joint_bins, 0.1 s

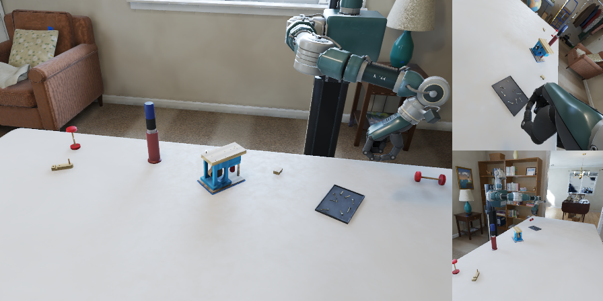R joints 92 -1 -98 66 84 -112 163, 559 66 140, 6 11 -99, -12 -99 -12, 0, tips 18 41 104, 20 53 105, 6 43 71, -10 40 64, -21 39 57. Torso joints 627. Base. Camera 1442 -235 662, -85 -12 -51, -15 99 1

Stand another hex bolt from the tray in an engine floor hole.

124 128 126 113 128 131 129 0 128 128 128 128 128 128 128 128 128 128 128 128 128 128 128 126 128 128 128
